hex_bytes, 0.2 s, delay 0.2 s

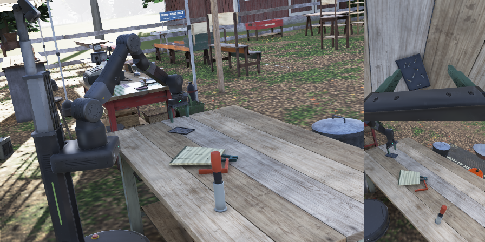R -86 631 2316, 1 100 -1, -77 0 -63, 110. Base. Camera 740, -3 27 96, 99 11 0

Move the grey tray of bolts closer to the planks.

73B7387DA7FD7F2733000800800800
